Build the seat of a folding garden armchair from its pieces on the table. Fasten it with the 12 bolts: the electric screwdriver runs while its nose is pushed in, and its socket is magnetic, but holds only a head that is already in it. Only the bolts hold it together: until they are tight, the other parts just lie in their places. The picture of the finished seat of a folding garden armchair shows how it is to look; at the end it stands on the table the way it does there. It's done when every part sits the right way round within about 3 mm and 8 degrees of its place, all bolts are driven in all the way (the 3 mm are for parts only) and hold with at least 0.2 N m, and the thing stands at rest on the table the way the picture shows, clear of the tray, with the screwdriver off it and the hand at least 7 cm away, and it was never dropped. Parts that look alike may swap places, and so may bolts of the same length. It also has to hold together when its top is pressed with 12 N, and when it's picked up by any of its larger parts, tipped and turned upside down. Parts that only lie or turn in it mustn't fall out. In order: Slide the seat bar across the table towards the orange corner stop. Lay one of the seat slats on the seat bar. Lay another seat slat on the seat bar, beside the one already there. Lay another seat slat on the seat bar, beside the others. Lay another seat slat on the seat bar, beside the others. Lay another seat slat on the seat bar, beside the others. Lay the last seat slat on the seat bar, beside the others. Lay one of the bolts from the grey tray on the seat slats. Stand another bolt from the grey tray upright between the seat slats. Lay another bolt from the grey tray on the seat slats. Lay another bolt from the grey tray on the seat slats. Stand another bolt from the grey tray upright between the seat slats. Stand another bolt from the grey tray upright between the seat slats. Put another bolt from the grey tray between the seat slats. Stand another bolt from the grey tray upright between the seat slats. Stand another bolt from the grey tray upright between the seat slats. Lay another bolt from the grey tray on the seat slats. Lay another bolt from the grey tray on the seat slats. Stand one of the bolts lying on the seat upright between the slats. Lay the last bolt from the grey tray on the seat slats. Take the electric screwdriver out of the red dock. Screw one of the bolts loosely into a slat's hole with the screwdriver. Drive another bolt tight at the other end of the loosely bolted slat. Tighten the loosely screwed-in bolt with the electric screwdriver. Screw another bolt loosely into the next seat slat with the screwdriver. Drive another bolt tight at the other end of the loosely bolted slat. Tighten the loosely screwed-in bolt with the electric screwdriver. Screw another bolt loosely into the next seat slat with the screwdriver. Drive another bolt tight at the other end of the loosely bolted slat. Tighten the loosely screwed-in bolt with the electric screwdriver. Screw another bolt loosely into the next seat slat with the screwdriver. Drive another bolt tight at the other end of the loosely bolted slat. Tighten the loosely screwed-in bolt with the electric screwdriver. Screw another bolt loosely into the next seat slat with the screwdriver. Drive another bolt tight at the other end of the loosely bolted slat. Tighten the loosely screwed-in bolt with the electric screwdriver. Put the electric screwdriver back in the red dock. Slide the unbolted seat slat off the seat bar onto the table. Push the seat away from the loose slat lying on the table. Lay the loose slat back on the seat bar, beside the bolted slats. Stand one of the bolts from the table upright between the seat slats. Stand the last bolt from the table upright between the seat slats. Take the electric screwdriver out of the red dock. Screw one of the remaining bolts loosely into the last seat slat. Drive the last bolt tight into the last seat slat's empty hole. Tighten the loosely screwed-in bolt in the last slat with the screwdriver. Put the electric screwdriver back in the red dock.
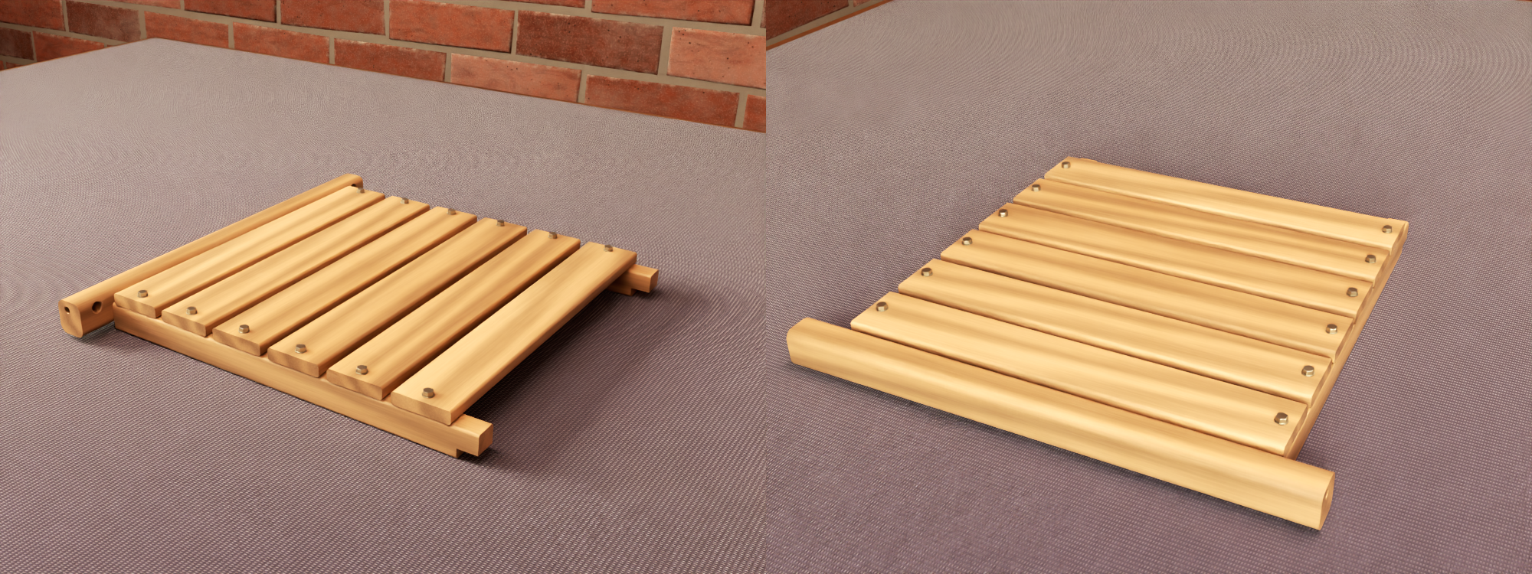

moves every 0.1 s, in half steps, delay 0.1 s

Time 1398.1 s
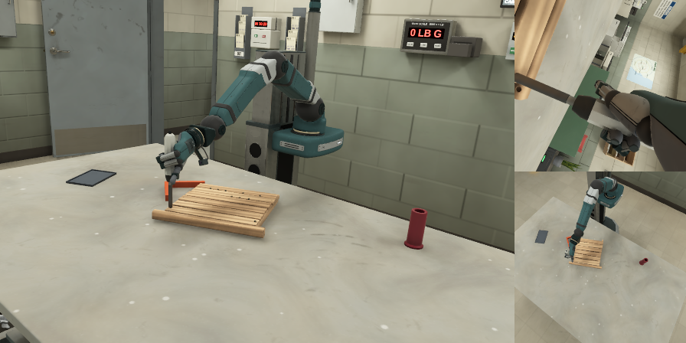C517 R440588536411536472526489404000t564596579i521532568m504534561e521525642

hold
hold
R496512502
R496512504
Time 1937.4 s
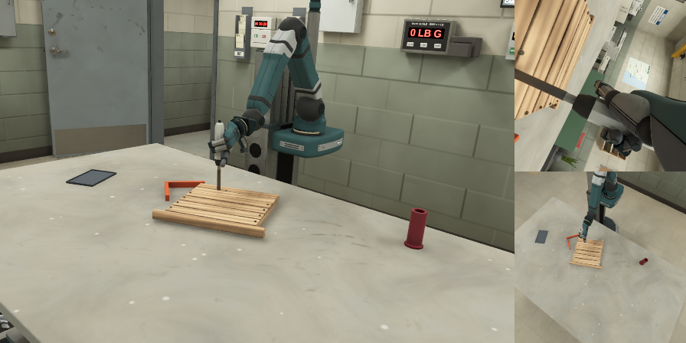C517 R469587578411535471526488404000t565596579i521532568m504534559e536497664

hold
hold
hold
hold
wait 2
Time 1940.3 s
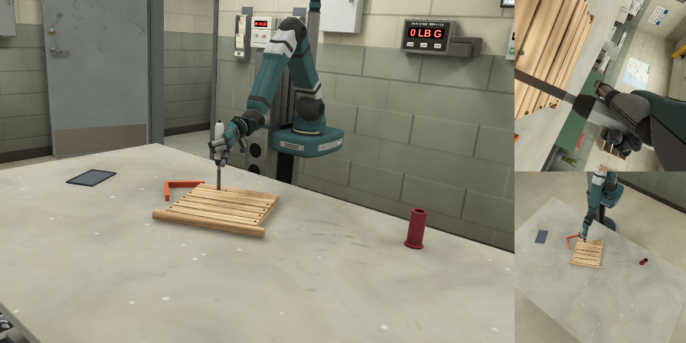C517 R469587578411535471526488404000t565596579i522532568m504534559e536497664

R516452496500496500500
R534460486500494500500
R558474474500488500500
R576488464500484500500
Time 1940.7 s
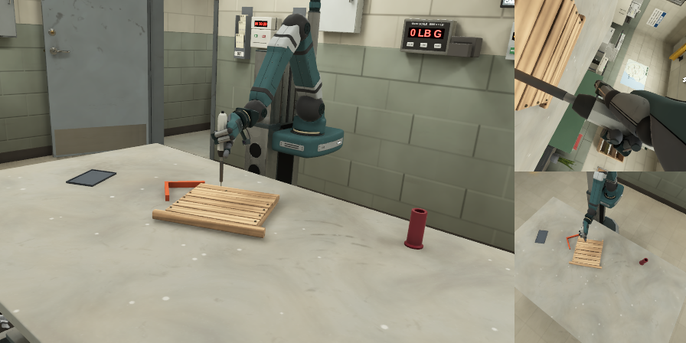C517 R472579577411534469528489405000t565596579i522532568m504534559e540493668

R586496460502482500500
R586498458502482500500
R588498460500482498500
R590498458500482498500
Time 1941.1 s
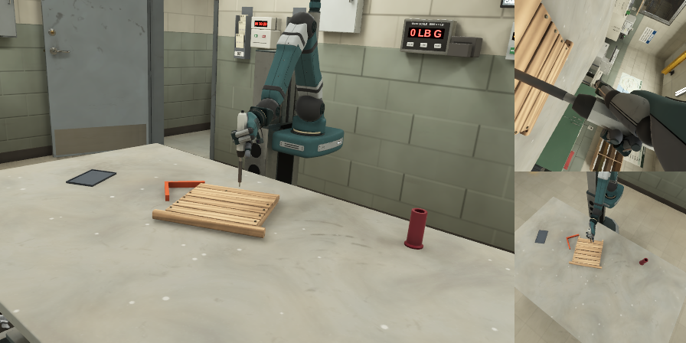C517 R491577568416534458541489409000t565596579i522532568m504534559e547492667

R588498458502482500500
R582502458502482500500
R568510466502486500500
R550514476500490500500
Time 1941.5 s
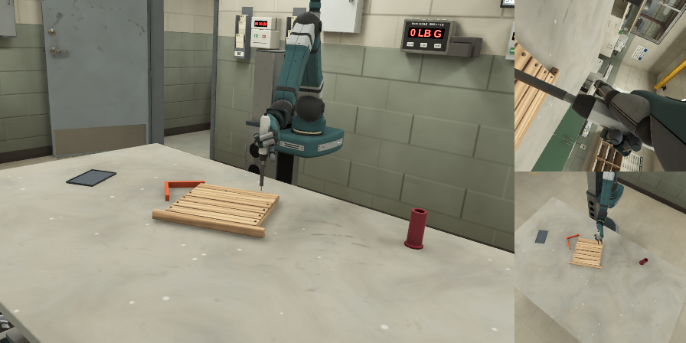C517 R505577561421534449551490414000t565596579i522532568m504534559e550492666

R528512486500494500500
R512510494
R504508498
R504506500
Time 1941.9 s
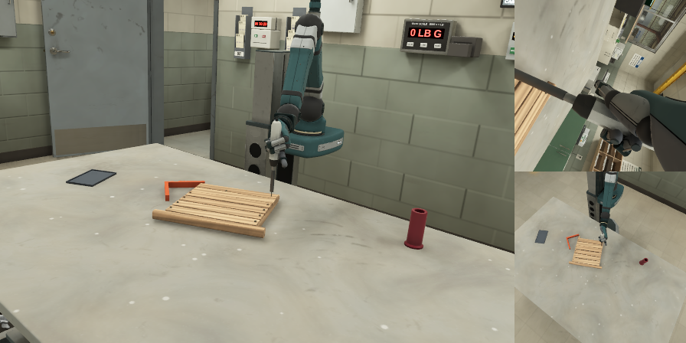C517 R512580557423533446555490417000t565596579i522532568m504534559e551493663

R504504500
R502504500
hold
hold
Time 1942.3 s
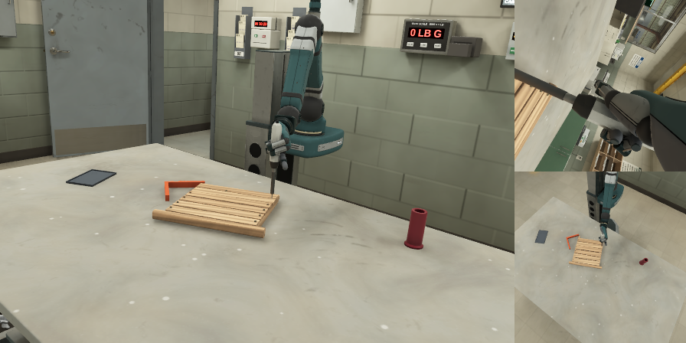C517 R512581557423533445555490417000t565596579i522532568m504534559e551494662

hold
hold
hold
hold
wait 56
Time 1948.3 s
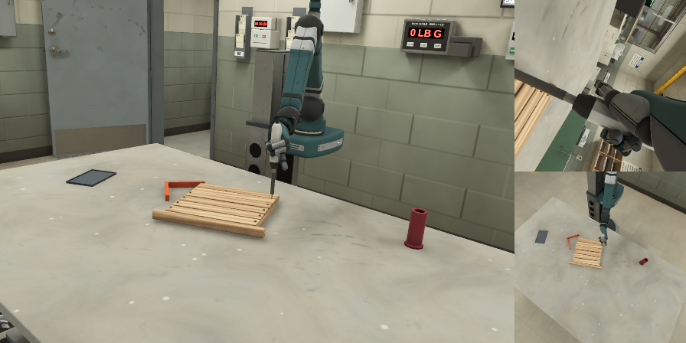C517 R512581557423533445555490417000t565596579i522532568m504534559e551494662

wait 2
R502500502
R502502502
R502502500
R500504500
hold
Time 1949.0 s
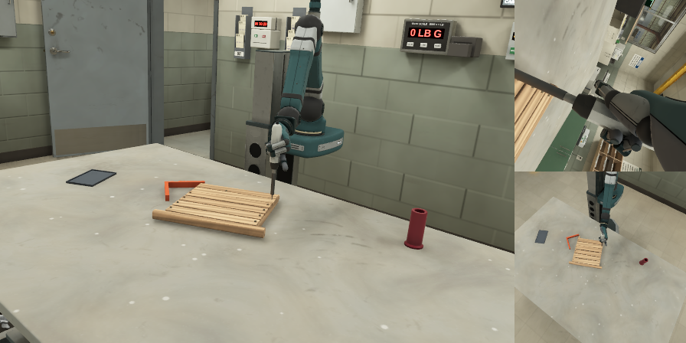C517 R512582557423533445555490417000t565596579i522532568m504534559e551494661

R502502500
hold
R502500500
hold
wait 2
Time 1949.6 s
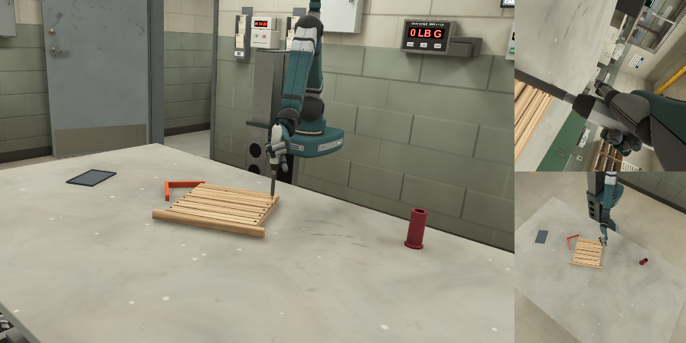C517 R512583557423533445555490417000t565596579i522532568m504534559e551494661

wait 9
R500498498
hold
hold
hold
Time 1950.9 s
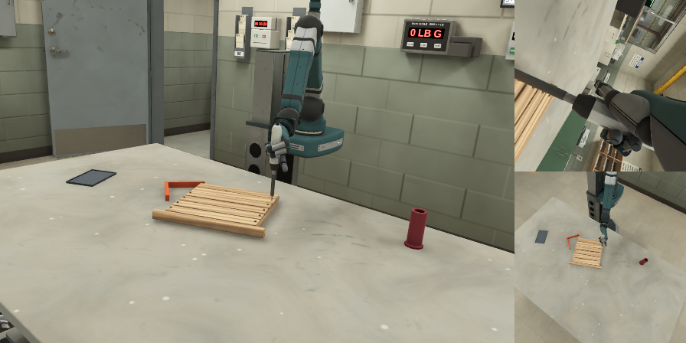C517 R512582557423533445555490417000t565596579i522532568m504534559e551494661

hold
hold
hold
hold
hold
R502498502
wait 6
R500500500
R500502500
R500502498
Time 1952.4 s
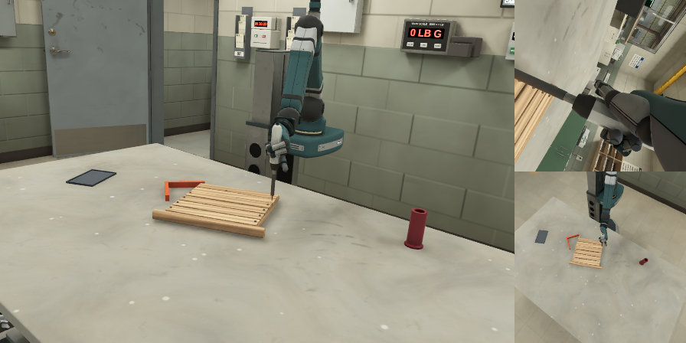C517 R512582557423533445555490417000t565596579i522532568m504534559e551494661

hold
R502500500
R502502502
hold
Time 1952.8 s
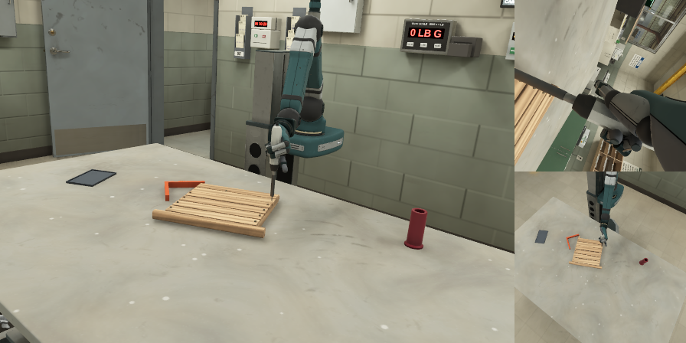C517 R512583557423534445555490417000t565596579i522532568m504534559e551494660

hold
R500500500
hold
hold
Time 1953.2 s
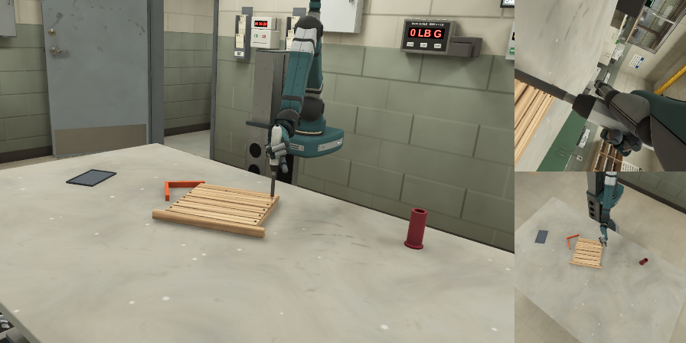C517 R512583557423533445555490417000t565596579i522532568m504534559e550495660

hold
hold
hold
hold
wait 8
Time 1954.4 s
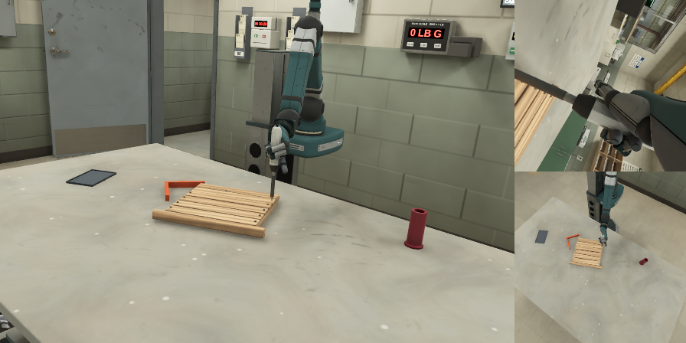C517 R512584557423533445555490417000t565596579i522532568m504534559e550495660

hold
hold
hold
hold
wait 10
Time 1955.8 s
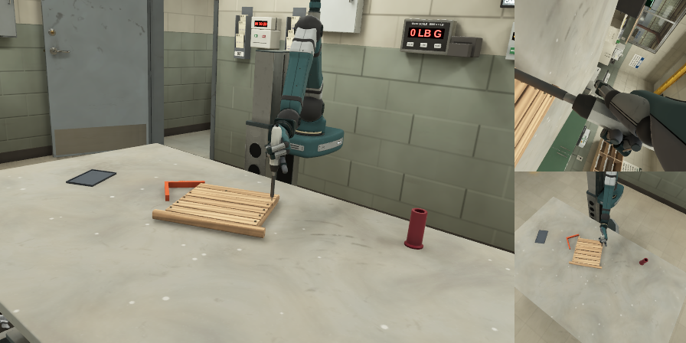C517 R512584557423533445555490417000t565596579i522532568m504534559e550495660

hold
hold
hold
hold
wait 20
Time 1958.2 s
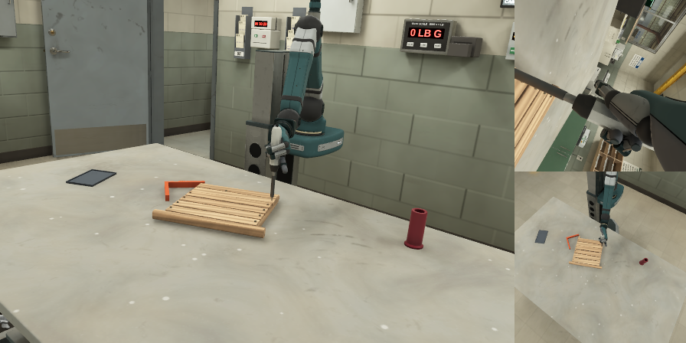C517 R512584557423533445555490417000t565596579i522532568m504534559e550495660

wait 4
R502500502
R502500504
hold
R500500504
hold
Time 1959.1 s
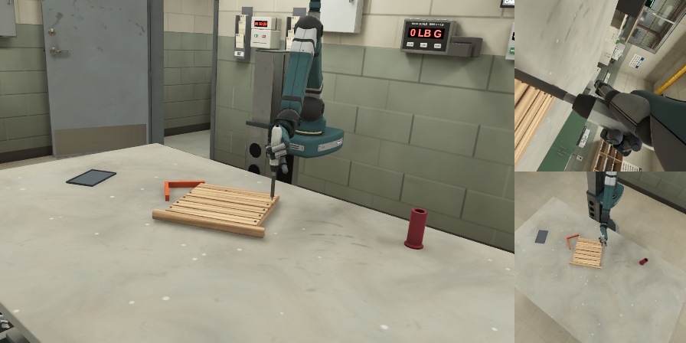C517 R512584557423533445555490417000t565596579i522532568m504534559e550495660

R498500504
hold
R498502502
hold
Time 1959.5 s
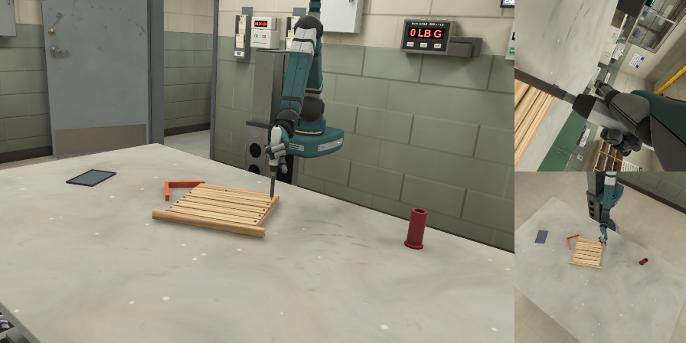C517 R512584558423533446555490417000t565596579i522532568m504534559e550495660

R500502500
R502502500
R502502500
R500502500
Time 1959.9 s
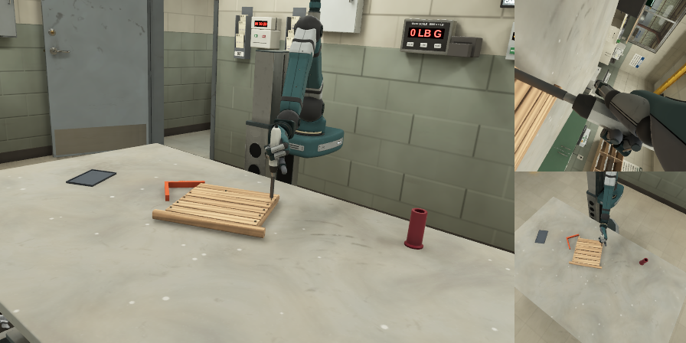C517 R512585558423533446555490417000t565596579i522532568m504534559e550495660

hold
R500502500
hold
hold
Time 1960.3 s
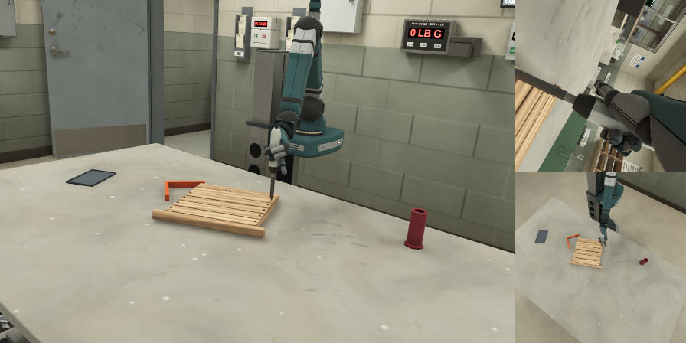C517 R512585558423534446555490417000t565596579i522532568m504534559e550495660

hold
hold
hold
R498500500500500500500
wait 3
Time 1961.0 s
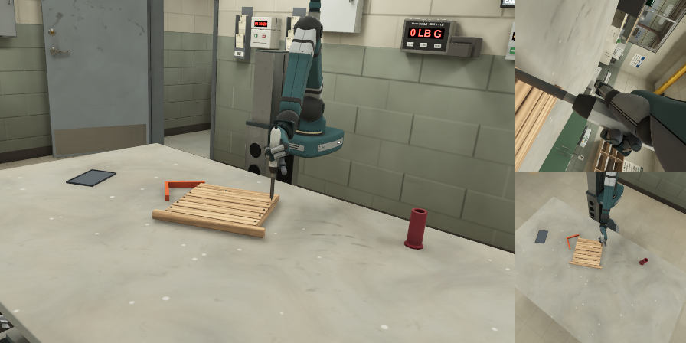C517 R512585558423534446554490417000t565596579i522532568m504534559e550495660

hold
hold
hold
hold
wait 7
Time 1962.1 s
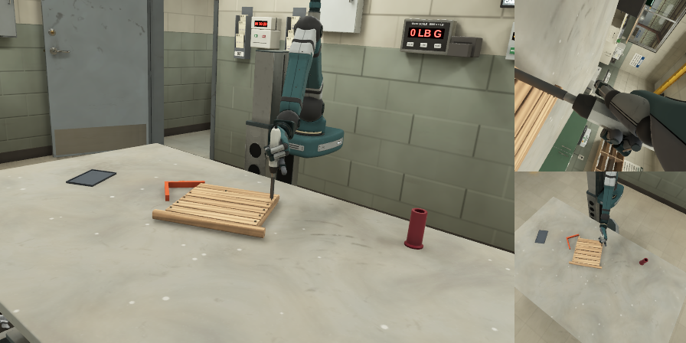C517 R512585558423534446554490417000t565596579i522532568m504534559e550495660

hold
hold
hold
hold
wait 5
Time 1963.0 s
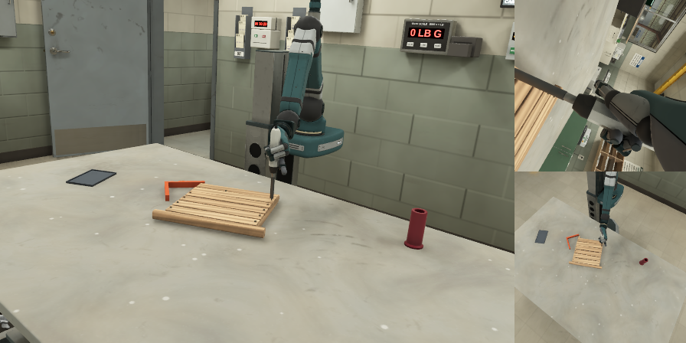C517 R512585558423534446554490417000t565596579i522532568m504534559e550495660

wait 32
R500502500
R502504500
R502506500
R502510500
R500510500
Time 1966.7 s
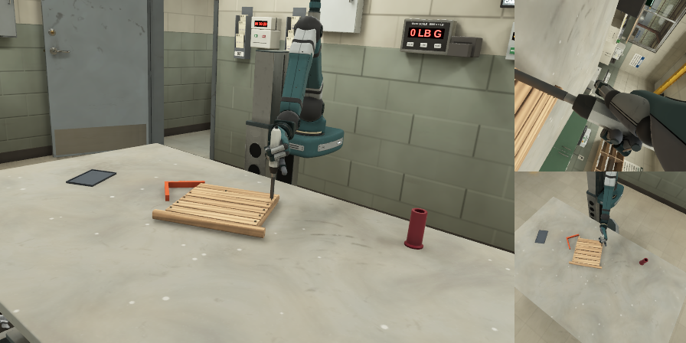C517 R512585558423534446555490417000t565596579i521532568m504534559e550495659

R500512500
hold
hold
hold
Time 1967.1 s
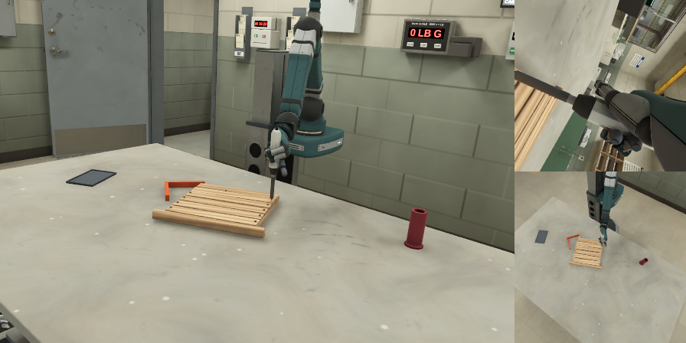C517 R512586558423534446555490417000t565596579i521532568m504534559e550496659

hold
hold
hold
hold
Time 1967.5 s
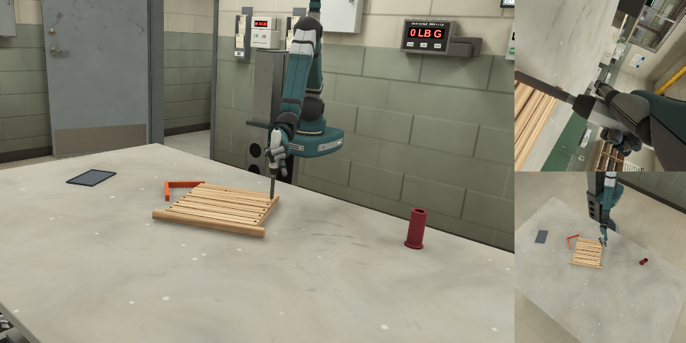C517 R512586558423534446555490417000t565596579i521532568m504534559e550496659

hold
hold
hold
R500506502
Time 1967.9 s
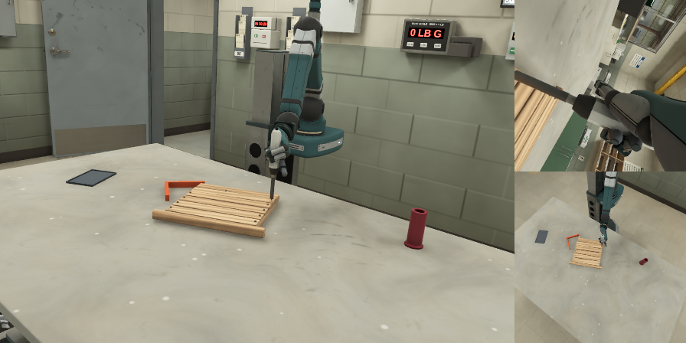C517 R512586558423534446555490417000t565596579i521532568m504534559e550496659

hold
R500508502
hold
hold
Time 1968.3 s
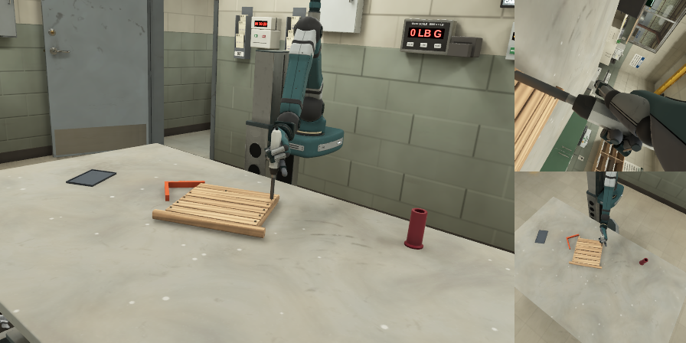C517 R512586558423534446555490417000t565596579i521532568m504534559e550496659

hold
hold
hold
hold
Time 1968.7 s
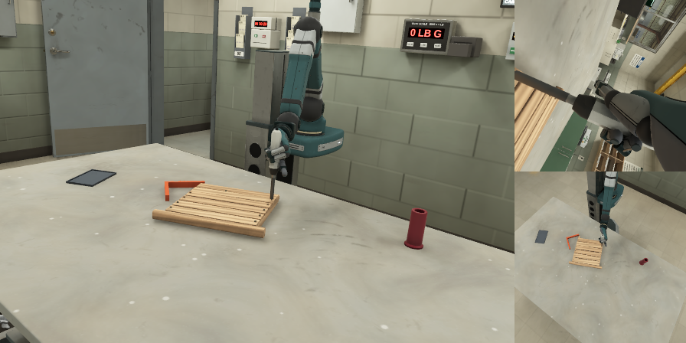C517 R512586558423534446555490417000t565596579i521532568m504534559e550496659

hold
hold
hold
hold
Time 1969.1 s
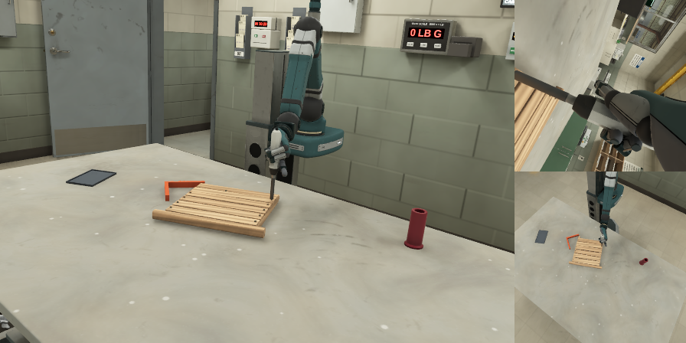C517 R512586558423534446555490417000t565596579i521532568m504534559e550496659

hold
R500504502
R500500502
R500498500
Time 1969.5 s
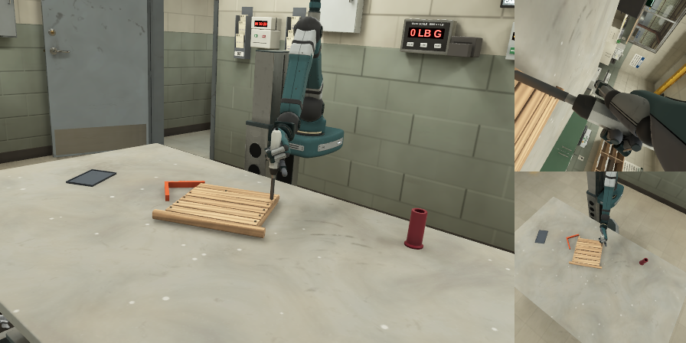C517 R512586558423534446555490417000t565596579i521532568m504534559e550495659

hold
R500500500
hold
hold
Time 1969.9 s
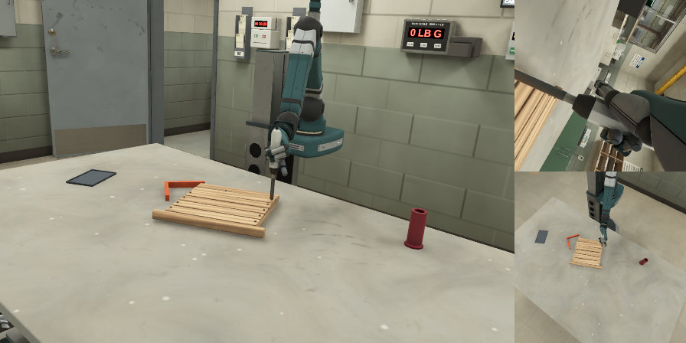C517 R512586558423534446555490417000t565596579i521532568m504534559e550495659

hold
hold
hold
hold
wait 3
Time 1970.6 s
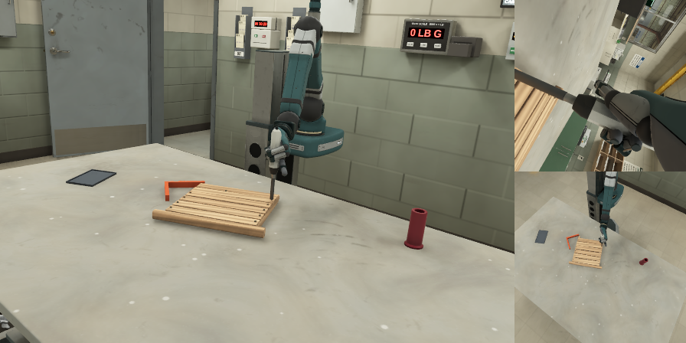C517 R512586558423534446555490417000t565596579i521532568m504534559e550495659

hold
hold
hold
hold
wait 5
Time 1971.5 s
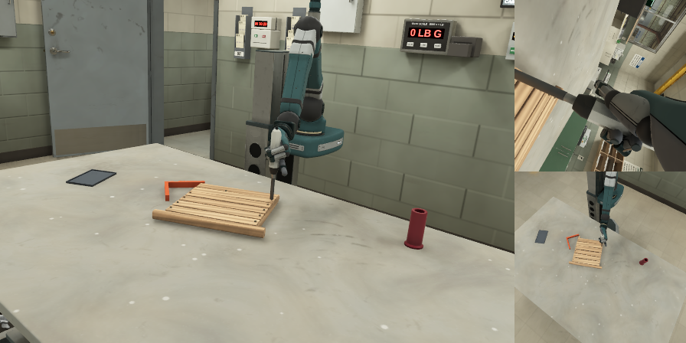C517 R512586558423534446555490417000t565596579i521532568m504534559e550495659

hold
hold
hold
hold
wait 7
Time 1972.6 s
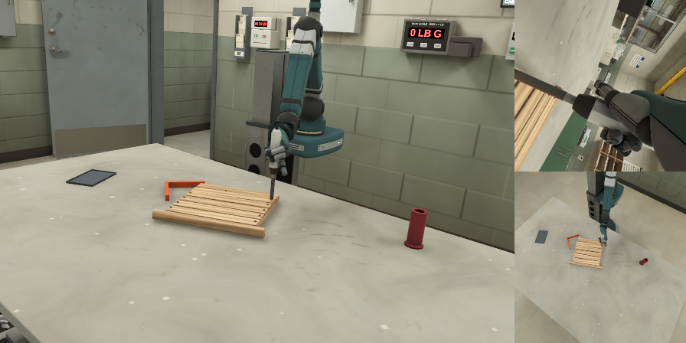C517 R512586558423534446555490417000t565596579i521532568m504534559e550495659

hold
hold
hold
hold
hold
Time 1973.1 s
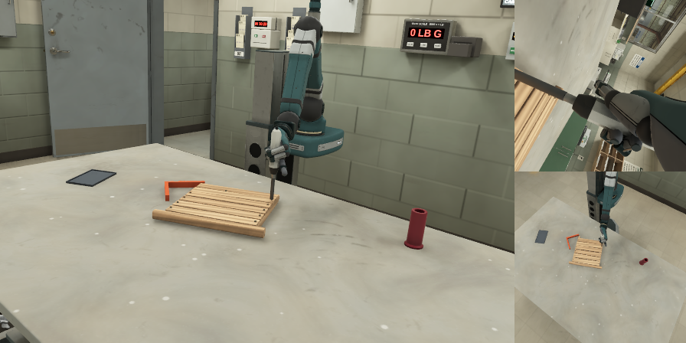C517 R512586558423534446555490417000t565596579i521532568m504534559e550495659

hold
hold
hold
hold
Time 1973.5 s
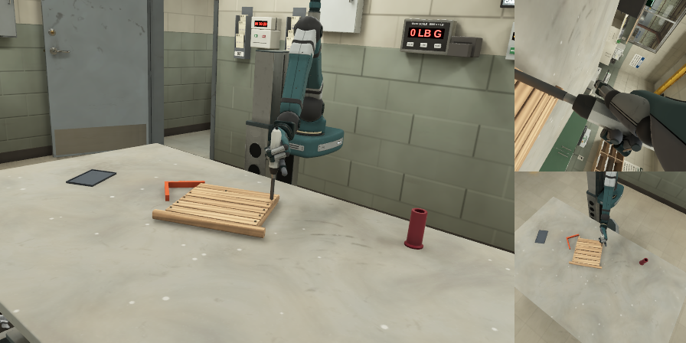C517 R512586558423534446555490417000t565596579i521532568m504534559e550495659

hold
hold
hold
hold
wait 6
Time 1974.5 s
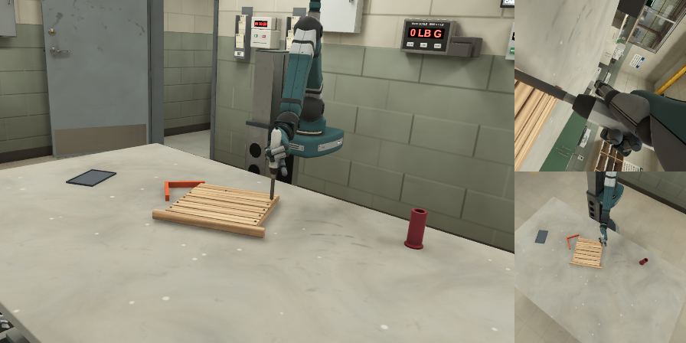C517 R512586558423534446555490417000t565596579i521532568m504534559e550495659

hold
hold
hold
hold
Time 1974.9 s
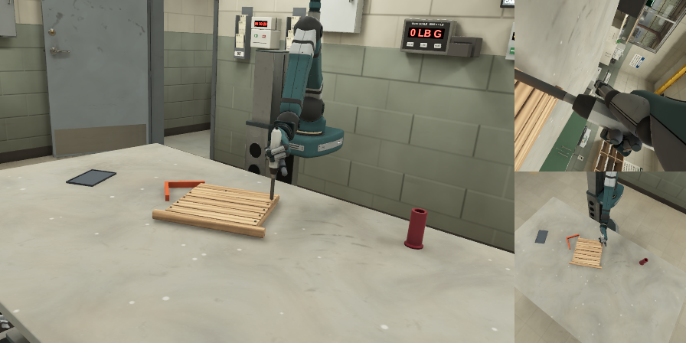C517 R512586558423534446555490417000t565596579i521532568m504534559e550495659

hold
hold
hold
hold
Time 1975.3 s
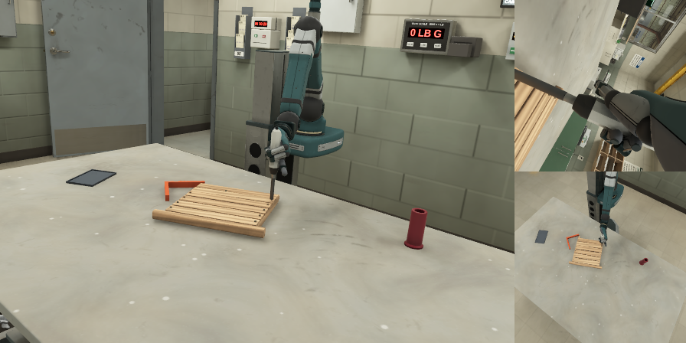C517 R512586558423534446555490417000t565596579i521532568m504534559e550495659

hold
hold
hold
hold
hold
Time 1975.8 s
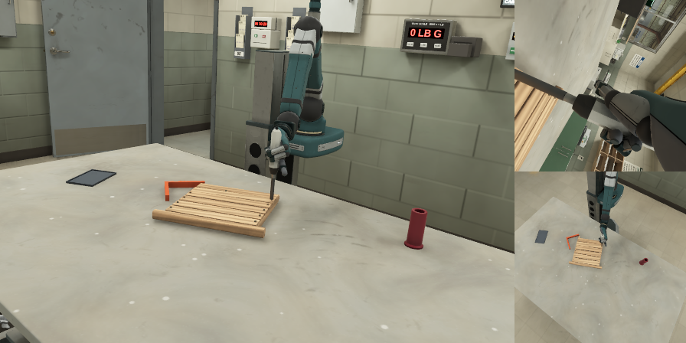C517 R512586558423534446555490417000t565596579i521532568m504534559e550495659

hold
hold
hold
hold
hold
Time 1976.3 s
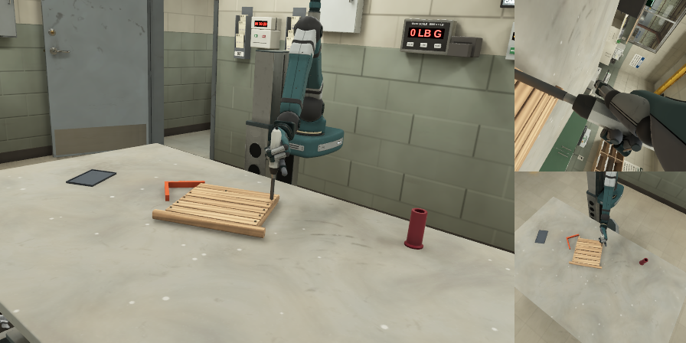C517 R512586558423534446555490417000t565596579i521532568m504534559e550495659

hold
hold
hold
hold
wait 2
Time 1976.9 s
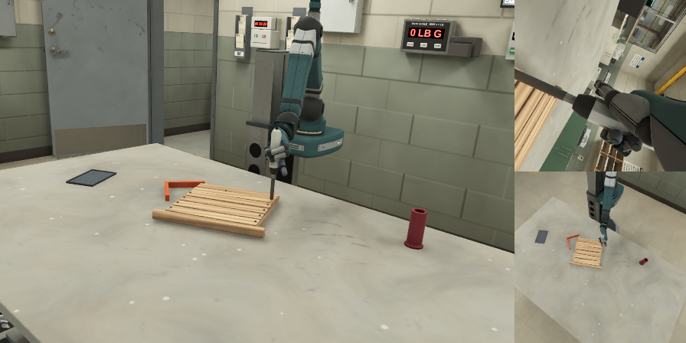C517 R512586558423534446555490417000t565596579i521532568m504534559e550495659

hold
hold
hold
hold
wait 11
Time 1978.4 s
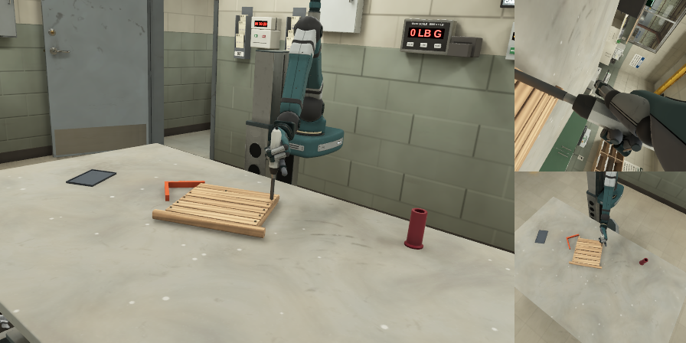C517 R512586558423534446555490417000t565596579i521532568m504534559e550495659

hold
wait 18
R496502500500502496500
R484508504500506486500
R470514506500512474500
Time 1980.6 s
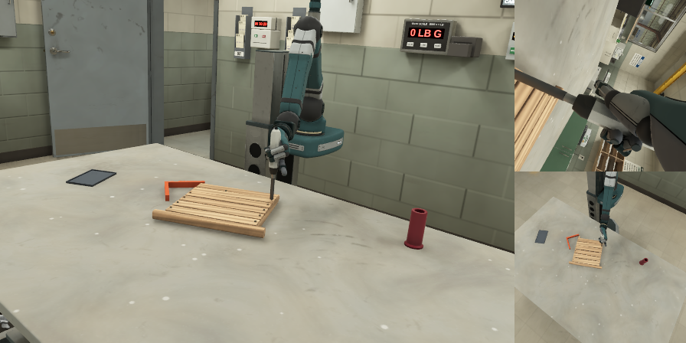C517 R511586558424537447553488416000t565596579i521532568m504534559e550495659

R464518506502516468500
R462518504502516466500
R462522504504518466500
R464524504506518466500
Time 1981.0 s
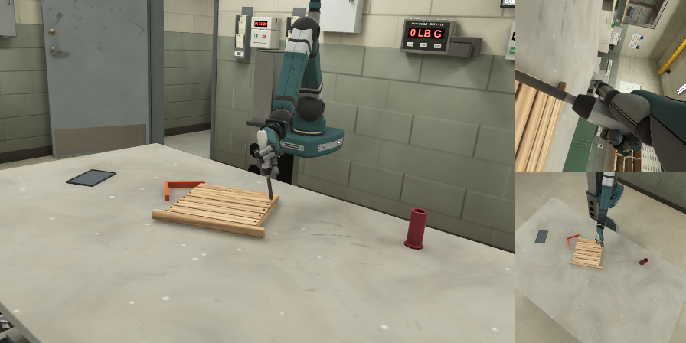C517 R504590559428552455541479411000t565596579i521532568m504534559e548496659

R466524508508518468500
R468522508508518468500
R468524510508520468500
R472520508508518472500
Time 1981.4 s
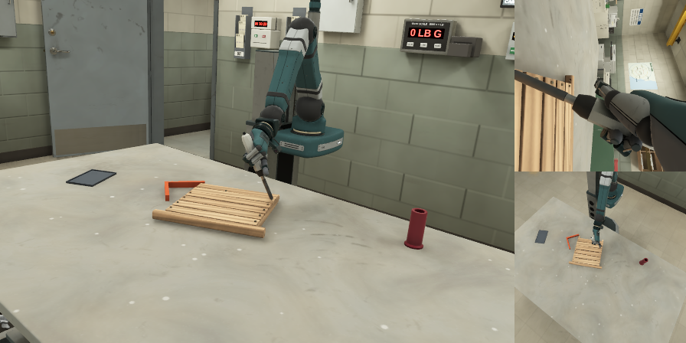C517 R498595561437570467524477406000t565596579i521532568m504534559e545496659

R482500506506510482500
R494480504502502496500
R502462502496494514500
R502458504492488526500
